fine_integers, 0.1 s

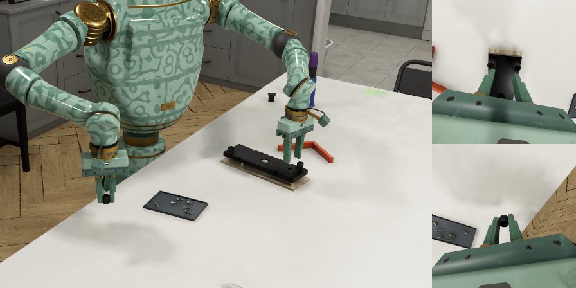R 453 -431 66, 0 0 -100, -49 -87 0, 19. L 602 106 82, 1 0 -100, 3 -100 0, 39. Base. Camera 1615 -1150 851, -66 62 -42, 67 74 5
45258,-43072,6590,-30356,7950,-40,1893,60170,10596,8238,31394,514,127,3906,0,0,0

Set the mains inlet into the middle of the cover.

46007,-39245,7834,-30631,6749,107,12,57223,14948,8482,31410,1337,-6,3906,-1,-2,-1
